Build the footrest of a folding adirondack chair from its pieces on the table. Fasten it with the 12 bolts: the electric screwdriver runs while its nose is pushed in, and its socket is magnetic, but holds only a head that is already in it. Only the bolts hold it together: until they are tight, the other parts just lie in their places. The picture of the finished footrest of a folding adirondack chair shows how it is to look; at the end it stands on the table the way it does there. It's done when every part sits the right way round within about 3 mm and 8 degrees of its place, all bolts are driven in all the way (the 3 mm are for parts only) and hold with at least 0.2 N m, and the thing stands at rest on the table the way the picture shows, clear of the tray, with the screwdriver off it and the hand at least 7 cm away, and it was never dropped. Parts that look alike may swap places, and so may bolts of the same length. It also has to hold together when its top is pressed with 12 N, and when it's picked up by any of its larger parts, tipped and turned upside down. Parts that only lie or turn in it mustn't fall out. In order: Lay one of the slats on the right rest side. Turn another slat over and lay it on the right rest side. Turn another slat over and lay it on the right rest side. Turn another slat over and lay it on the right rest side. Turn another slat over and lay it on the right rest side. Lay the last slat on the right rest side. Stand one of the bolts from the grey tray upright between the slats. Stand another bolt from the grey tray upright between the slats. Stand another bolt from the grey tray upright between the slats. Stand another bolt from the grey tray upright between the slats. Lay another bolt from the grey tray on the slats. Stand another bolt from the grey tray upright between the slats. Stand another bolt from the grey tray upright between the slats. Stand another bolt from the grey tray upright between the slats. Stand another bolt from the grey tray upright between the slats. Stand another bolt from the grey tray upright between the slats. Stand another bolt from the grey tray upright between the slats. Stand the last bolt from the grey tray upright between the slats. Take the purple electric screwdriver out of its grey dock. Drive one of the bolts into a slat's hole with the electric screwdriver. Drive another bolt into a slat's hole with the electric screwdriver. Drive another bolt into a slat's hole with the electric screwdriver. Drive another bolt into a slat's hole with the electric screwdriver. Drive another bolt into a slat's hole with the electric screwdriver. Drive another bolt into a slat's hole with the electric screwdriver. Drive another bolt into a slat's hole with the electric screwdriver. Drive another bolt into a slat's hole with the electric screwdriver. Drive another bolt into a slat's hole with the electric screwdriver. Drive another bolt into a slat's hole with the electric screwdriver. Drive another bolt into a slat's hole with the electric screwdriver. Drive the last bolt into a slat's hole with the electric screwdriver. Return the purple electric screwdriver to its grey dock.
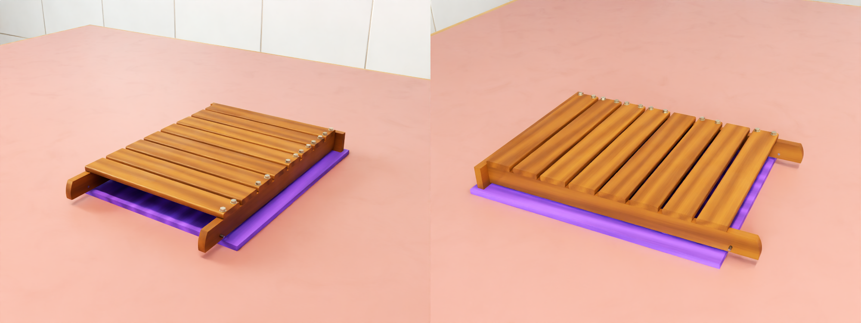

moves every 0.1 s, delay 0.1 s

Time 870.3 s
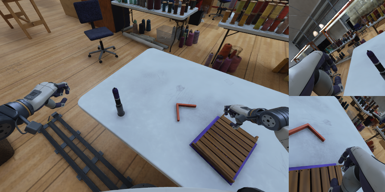C550 R607641327500600500495500600027t516518607i516576607m506544575r490540566l479539559e626601219 L419598330518582554476557422005t518467606i518438608m506456574r490460566l479461560e374599215 E497549

B481473438
B480469434
B480465430
B480461425
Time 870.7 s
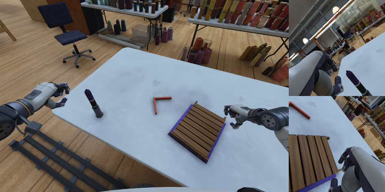C549 R607641327500600500496500600027t516518607i516576607m506544575r490540566l479539559e625601222 L419598330518582554475557422005t518467606i518438608m506456574r490460566l479461560e373599214 E497549

B481458421
B483455420
B484451417
B487449415
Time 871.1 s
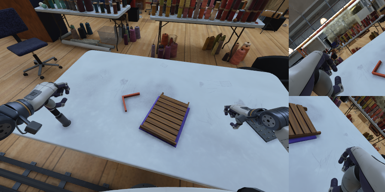C549 R607641327500600500496500600027t516518607i516576607m506544575r490540566l479539559e628601218 L419598330518582554475557422005t518467606i518438608m506456574r490460566l479461560e375599217 E497549

B491447414
B494446413
B496446414
B500448415
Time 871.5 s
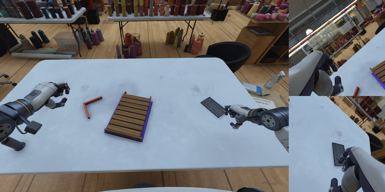C549 R607641327499600500496500600027t516518607i516576607m506544575r490540566l479539559e625601222 L419598330518582554475557422005t518467606i518438608m506456574r490460566l479461560e373599214 E497549

B504449417
B507451418
B509454421
B511458424
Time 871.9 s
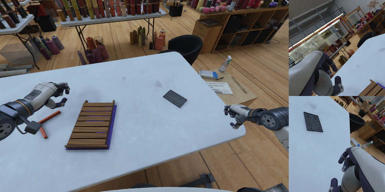C549 R607641327499600500495500600027t516518607i516576607m506544575r490540566l479539559e627601219 L419598330517582554475557422005t518467606i518438608m506456574r490460566l479461560e375599218 E497549

B513461428
B514465432
B514469437
B513473442
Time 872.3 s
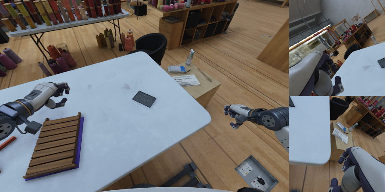C549 R607641327499600500495500600027t516518607i516576607m506544575r490540566l479539559e626601220 L419597330517582554475557422005t518467606i518438608m506456574r490460566l479461560e374599217 E497549

B513477448
B513481454
B511484461
B509487467
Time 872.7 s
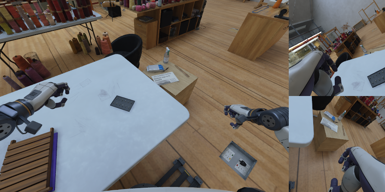C549 R607641327499600500495500600027t516518607i516576607m506544575r490540566l479539559e625601221 L419597330517582554475557422005t518467606i518438608m506456574r490460566l479461560e373599216 E497549

B507490474
B505493481
B504497489
hold
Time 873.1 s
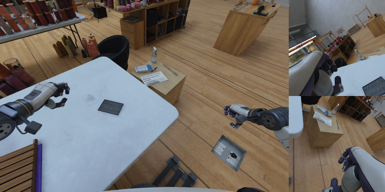C549 R606641327499600500495500600027t516518607i516576607m506544575r490540566l479539559e624601222 L419597330517582554475557422005t518467606i518438608m506456574r490460566l479461560e372599214 E497549

hold
hold
hold
hold
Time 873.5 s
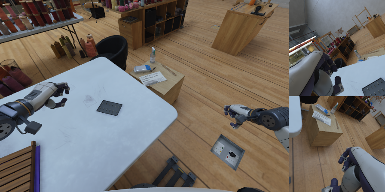C549 R607641327500600500496500600027t516518607i516576607m506544575r490540566l479539559e625601222 L419598330518582554476557422005t518467606i518438608m506456574r490460566l479461560e373599214 E497549

hold
hold
hold
hold
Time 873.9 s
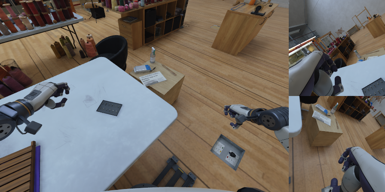C549 R607641327500600500495500600027t516518607i516576607m506544575r490540566l479539559e625601222 L419598330518582554476557422005t518467606i518438608m506456574r490460566l479461560e373599214 E497549

hold
hold
hold
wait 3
L500501501500499500500
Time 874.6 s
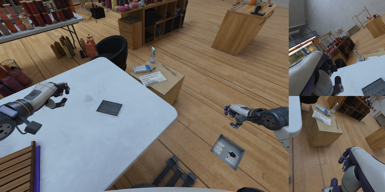C549 R607641327500600500495500600027t516518607i516576607m506544575r490540566l479539559e625601222 L419597330518582554476557422005t518467606i518438608m506456574r490460566l479461560e373599214 E497549

L501506503498496499500
L503512505497492498500
L506520509495486497500
L508527512493482496500
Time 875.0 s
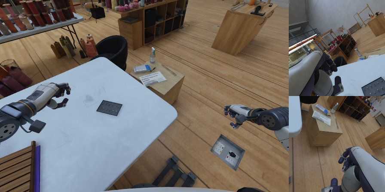C549 R607641327500600500496500600027t516518607i516576607m506544575r490540566l479539559e625601222 L420601331515583553482555419005t518467606i518438608m506456574r490460566l479461560e377606217 E497549

L510531514492479496500
L511533515491477496500
L511532514491476495500
L510532514491477495500
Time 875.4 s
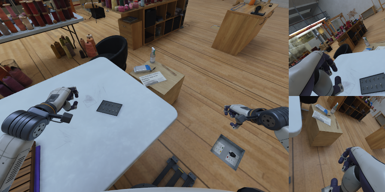C549 R607641327500600500496500600027t516518607i516576607m506544575r490540566l479539559e625601222 L423612336507588548506547412005t518467606i518438608m506456574r490460566l479461560e390620225 E497549

L509532514491477496500
L509532515491477496500
L510533516491477496500
L510533517491477496500
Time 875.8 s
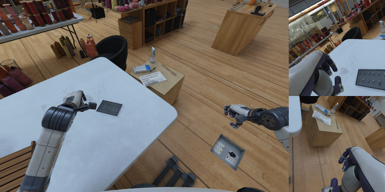C549 R607641327500600500496500600027t516518607i516576607m506544575r490540566l479539559e625601222 L427626342499593536541533415005t518467606i518438608m506456574r490460566l479461560e414634238 E497549

L510532517491477496500e537507529
L510531516491477495500e522500532
L509532515491477495500e510496534
L508533515491477496500e506493535
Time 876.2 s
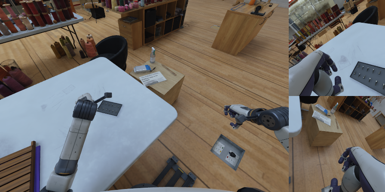C549 R607641327500600500496500600027t516518607i516576607m506544575r490540566l479539559e624601222 L430639348496597523567520429005t518467606i518438608m506456574r490460566l479461560e424635250 E497549

L507533516491477496500e512493535
L508532517491477496500
L508531516492478495500
L507528514493480496500
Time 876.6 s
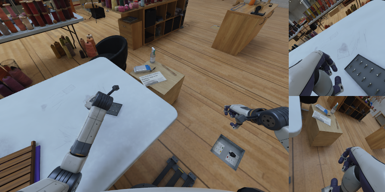C549 R607640327500600500496500600027t516518607i516576607m506544575r490540566l479539559e625601222 L434652354497599510587508452005t518467606i518438608m506456574r490460566l479461560e433632263 E497549

L505523511494484497500
L504517508495488498500
L503512505497491498500
L502507504498494499500
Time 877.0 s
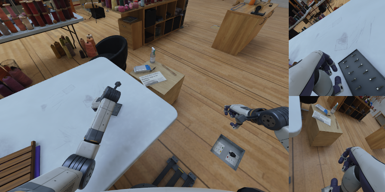C549 R607640327500600500496500600027t516518607i516576607m506544575r490540566l479539559e625601222 L436661358500600501596501471005t518467606i518438608m506456574r490460566l479461560e440630270 E497549

L501504502499497499500
L500502501
hold
hold
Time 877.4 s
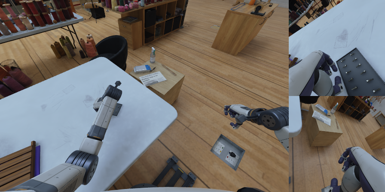C549 R607641327500600500495500600027t516518607i516576607m506544575r490540566l479539559e625601222 L436662358501600500597499475005t518467606i518438608m506456574r490460566l479461560e441629271 E497549

hold
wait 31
L502501502499502500500
L504502504500506500500
L508503508500512501500
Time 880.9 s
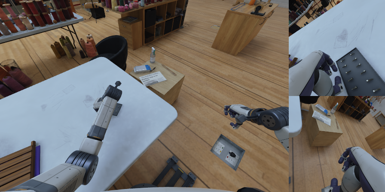C549 R607640327500600500495500600027t516518607i516576607m506544575r490540566l479539559e625601222 L436663359501600500597499474005t518467606i518438608m506456574r490460566l479461560e441629272 E497549

L511505511501518501500e491500499
L515506514501522501500t500501501i500499500e484498501
L516507515501524501500e476496503
L516507515501524501500t500501500e471493507
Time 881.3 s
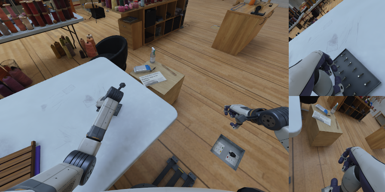C549 R607641327500600500495500600027t516518607i516576607m506544575r490540566l479539559e625601222 L440664363499600500589501454005t518468606i518438608m506456574r490460566l479461560e438629271 E497549

L515508515501524500500e470492508
L514507513501522500500
L512506511500520500500
L510506508500515500500
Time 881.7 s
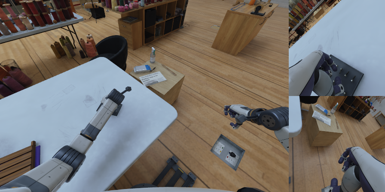C549 R607641327500600500496500600027t516518607i516576607m506544575r490540566l479539559e625601222 L447668369498600502567503426007t518468606i518437608m506456574r490460566l479461560e427626274 E497549

R500500500 L506508505501509500500
L503510503501505500500
L501510501
L500508501
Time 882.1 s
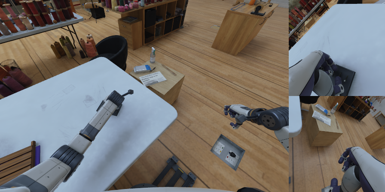C549 R607641327500600500496500600027t516518607i516576607m506544575r490540566l479539559e625601222 L449671371498600502557503418007t518468606i518437608m506456574r490460566l479461560e427626274 E497549

L500506500
L500504500t500499500i500502499
L500504500t500497499i501504498m500500499r500499498l500500499
L500504500t500495498i501505498m500500497r500500497l501500497
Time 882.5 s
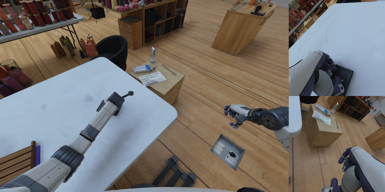C549 R607641327500600500495500600027t516518607i516576607m506544575r490540566l479539559e625601222 L449673371498600503557503418006t518468606i518438608m506456574r490460566l479461559e427626274 E497549

Lt500494498i501505498
Lm500500497r500500497l501500497
Lt500497499i500503499m500500497r500500497l500500497
Lt500498500m500500497r500500497
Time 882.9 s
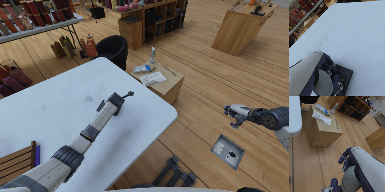C549 R607640327500600500495500600027t516518607i516576607m506544575r490540566l479539559e625601223 L449674371498600503558503418000t518462604i519444605m507456570r490460562l480461556e427626274 E497549

Lt500498500i500502500m500500497r500500497l500500498
L500500500t500498500i500502500m500500497r500500497l500499498
L500498500t500498500i500502501m500500497l500499498
L500495500t500497500i500503500m500500497r499499498
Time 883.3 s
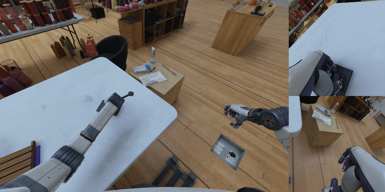C549 R607641327500600500495500600027t516518607i516576607m506544575r490540566l479539559e625601222 L449674371498600503557503418000t518460604i519446605m507456566r491460559l479460553e427626274 E497549

L500491500t500497499l500499499
L500490501t501496499i501504499m500499498l500499499
L500492501r500499499
L500496501i501505498l500499499
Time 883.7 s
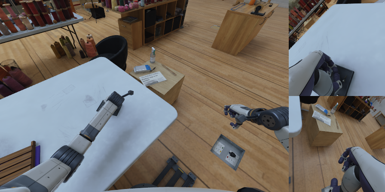C549 R607640327500600500496500600027t516518607i516576607m506544575r490540566l479539559e625601222 L449671371498600503557503418000t518459605i519446606m507456564r490459557l479459552e427626274 E497549

L500498500t500495498r500499499
Lr500498499
Li501505497
hold
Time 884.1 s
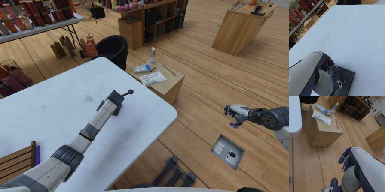C549 R607641327500600500495500600027t516518607i516576607m506544575r490540566l479539559e625601222 L449670371498600503557503418000t518459606i519446607m507455563r490458556l478458551e427626274 E497549

hold
hold
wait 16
L500498500
L500491500t501495498e496497503
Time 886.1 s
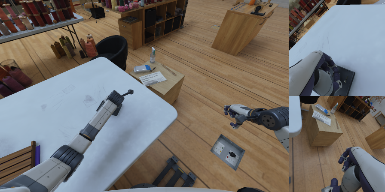C549 R607641327500600500495500600027t516518607i516576607m506544575r490540566l479539559e625601222 L449670371498600503557503418000t518459606i520446607m507455563r490457556l478458551e427626274 E497549

L498483499
L493479495
L485481489499500501500
L473488479498501502500
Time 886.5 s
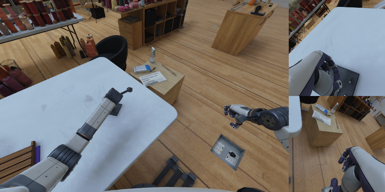C549 R607641327500600500495500600027t516518607i516576607m506544575r490540566l479539559e625601222 L447663370498600503557503418000t518459606i520446607m507455563r490457556l478458551e424625274 E497549

L463495470497501503500i501506496
L457500465497501504500
L456501464497501504500
L457501465497501504500e463496468
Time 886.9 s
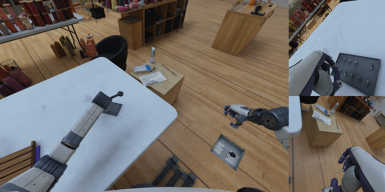C549 R607641327500600500495500600027t516518607i516576607m506544575r490540566l479539559e625601222 L433661358494600500556503417000t518459606i520446607m507455563r490457556l478458551e414626266 E497549

L458500466497501503500
L459499466497501503500
L459499465497501503500
L457498464497500504500
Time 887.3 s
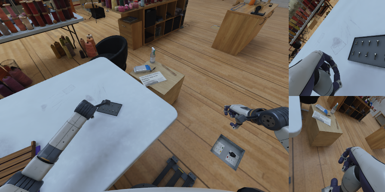C549 R607641327500600500495500600027t516518607i516576607m506544575r490540566l479539559e625601222 L416661344489599496555503416000t518459606i520446607m507455563r490457556l478458551e400624252 E497549

L456498465497500504500
L457499465497501504500e466477466
L457500465497501504500
L457499465497501504500
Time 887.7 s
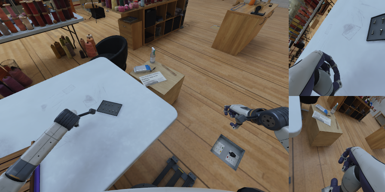C549 R607641327500600500495500600027t516518607i516576607m506544575r490540566l479539559e625601222 L399661330484598493554503416000t518459606i520446607m507455563r490457556l478458551e387618238 E497549

L457498466497501503500
L458498466497501503500
L458499465497501504500
L458499464497501504500
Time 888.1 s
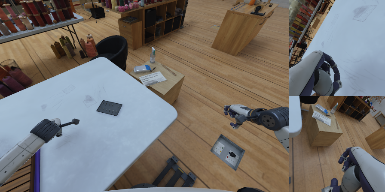C549 R607641327500600500495500600027t516518607i516576607m506544575r490540566l479539559e625601222 L380660315479597489552502415000t518459606i520447607m507455563r490457556l478458551e373602221 E497549

L458498464497501504500e478454473
L458498466497500504500
L458499467497501504500
L457500467497501504500
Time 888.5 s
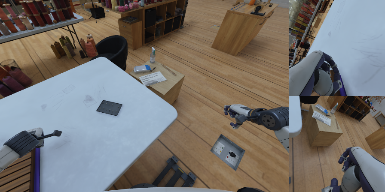C549 R607640327500600500495500600027t516518607i516576607m506544575r490540566l479539559e625601222 L366659303474596486552501414000t518459606i520447607m507455563r490457556l478458551e367588213 E497549

L457500465497501504500
L457499464497500503500e515500461
L457498464497500504500e525515457
L457499464497501504500e529522460
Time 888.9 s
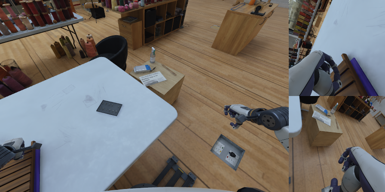C549 R607641327500600500495500600027t516518607i516576607m506544575r490540566l479539559e625601222 L348659289470594483551500414000t518459606i520447607m507455563r490457556l478458551e368581201 E497549

L458501465497501504500e528521467
L460501467497501504500e525518474
L465500471498501504500e521515481
L472499476498501503500e517512486
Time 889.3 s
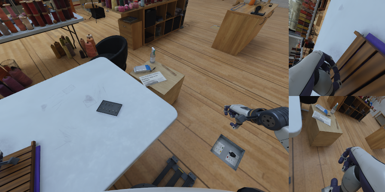C549 R607641327500600500496500600027t516518607i516576607m506544575r490540566l479539559e625601222 L332659276465592480549500413000t518459606i520447607m507455563r490457556l478458551e378589188 E497549

L478498481e513510491
L485498487499500501500t501496498
L490500491e507507496
L494500495500500501500
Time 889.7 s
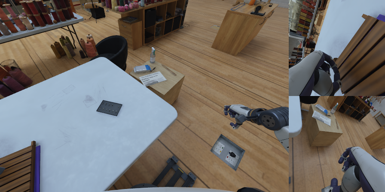C549 R607641327500600500495500600027t516518607i516576607m506544575r490540566l479539559e625601222 L324658269463590479549500413000t518459606i520447607m507455563r490457556l478458551e384592184 E497549

L497501497500500501500e508510499
hold
hold
hold
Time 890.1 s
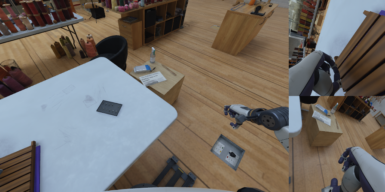C549 R607641327500600500495500600027t516518607i516576607m506544575r490540566l479539559e625601222 L323658268462590479549500413000t518459606i520447607m507455563r490457556l478458551e386595183 E497549

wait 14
L500501500
L500506499
L500510498500501500500
L500511498
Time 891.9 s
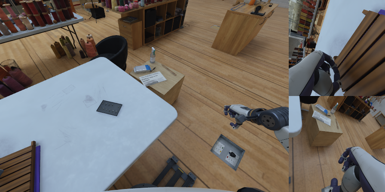C549 R607641327500600500495500600027t516518607i516576607m506544575r490540566l479539559e625601222 L323660267462590479548500412000t518459606i520447607m507455563r490457556l478458551e386596183 E497549

L500509500
L500507501
hold
L500502500
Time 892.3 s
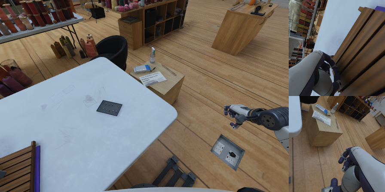C549 R607641327500600500495500600027t516518607i516576607m506544575r490540566l479539559e625601222 L323663267462590479548500412000t518459606i520447607m507455563r490457556l478458551e387597184 E497549

Lt501497499i500504498
Lt500499500i500501500
Lt500502500i500498500
Lt500504500i500496500
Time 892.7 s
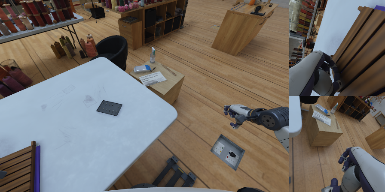C549 R607641327500600500495500600027t516518607i516576607m506544575r490540566l479539559e625601222 L323663267462590479548500412000t518459606i520447608m507455563r490457556l478458551e387597184 E497549

Lt500507500i500493500m500500502r500501501l500501501
Li499494500m500501505r500501505l500501504
Lt499504500m500500506l500502506
Li498499500m500500506r500501505l501502506
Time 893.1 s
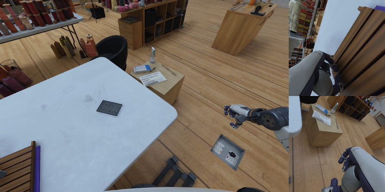C549 R607641327500600500495500600027t516518607i516576607m506544575r490540566l479539559e625601222 L323663267462590479548500412003t518466606i519440607m507456566r490458559l478459553e387597184 E497549

Lm500500506r500501505
Lr500501505l500500503
Lr500501503
Lm499500501l500500501
